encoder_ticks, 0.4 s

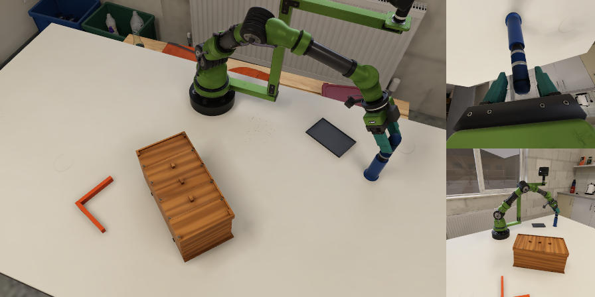R joints -52 38 42 84 -61 40 28, 119 601 182, 15 59 -79, -97 26 1, 58. Camera 871 370 1014, -54 -20 -82, -36 93 1
1458,2482,2525,3002,1358,2507,2366,58

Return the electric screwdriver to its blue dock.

1507,2405,2567,3056,1406,2526,2337,58
